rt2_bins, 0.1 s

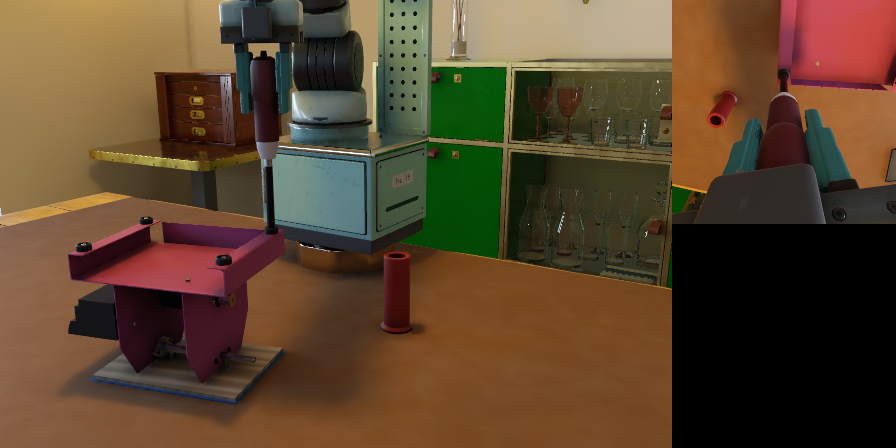R 406 164 344, 0 0 -100, 51 -86 0, 36. Camera 1062 734 417, -79 -56 -26, -57 82 -2

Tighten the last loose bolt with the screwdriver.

0 128 128 128 128 128 128 182
